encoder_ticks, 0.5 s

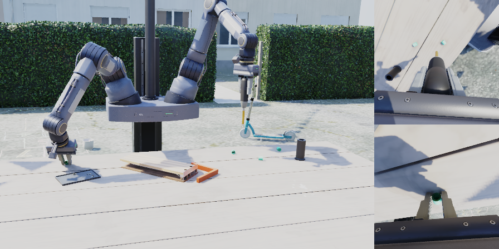R joints 10 71 -44 77 16 63 152, 362 -420 16, -52 11 -85, -20 -98 0, 18. L joints -16 10 -39 107 -14 58 -77, 375 371 304, 0 0 -100, -88 -47 0, 36. Torso joints 585. Base. Camera 1902 -309 538, -94 25 -23, 25 97 2
2159,2861,1547,2920,2226,2760,3775,18,1865,2164,1601,3266,1885,2705,1167,36,585,0,0,2048

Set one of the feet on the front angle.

2158,2853,1552,2923,2217,2762,3780,10,1862,2162,1601,3265,1881,2710,1170,20,584,0,0,2048
